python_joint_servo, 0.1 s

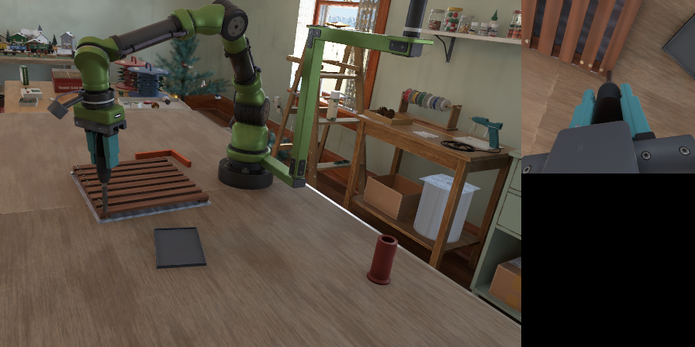R joints -43 36 -35 82 -8 88 124, 433 148 149, -9 -6 -99, -59 80 0, 31. Camera 584 1042 476, -49 -80 -36, -87 48 11
arm.servo_j([-0.747, 0.620, -0.608, 1.439, -0.137, 1.531, 2.169])
arm.gripper.move(0.031)

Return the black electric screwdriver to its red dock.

arm.servo_j([-0.747, 0.614, -0.604, 1.443, -0.144, 1.530, 2.152])
arm.gripper.move(0.000)
